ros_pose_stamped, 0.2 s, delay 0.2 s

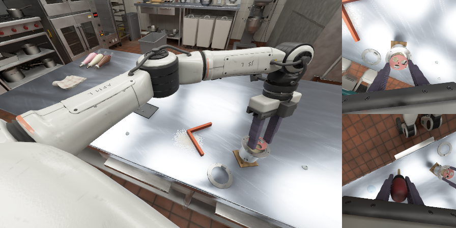R 397 -332 263, 0 0 -100, 42 91 0, 36. L 495 -95 125, -17 -20 -97, 76 -65 0, 55. Base. Head 30 45. Camera 141 40 495, 61 35 -71, 50 -87 0
right_pose: {position: {x: 0.3974, y: -0.3324, z: 0.2630}, orientation: {x: -0.216, y: -0.976, z: 0.000, w: 0.002}}
right_gripper: {position: 0.0357}
left_pose: {position: {x: 0.4954, y: -0.0949, z: 0.1245}, orientation: {x: 0.901, y: 0.413, z: -0.119, w: 0.055}}
left_gripper: {position: 0.0554}
base: {forward: 0.0000, left: 0.0000, turn_left: 0.000}
head: {pan: 0.523, tilt: 0.786}

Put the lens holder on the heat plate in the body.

right_pose: {position: {x: 0.3973, y: -0.3316, z: 0.2645}, orientation: {x: -0.216, y: -0.976, z: 0.000, w: 0.001}}
right_gripper: {position: 0.0257}
left_pose: {position: {x: 0.4954, y: -0.0960, z: 0.1158}, orientation: {x: 0.901, y: 0.415, z: -0.118, w: 0.055}}
left_gripper: {position: 0.0533}
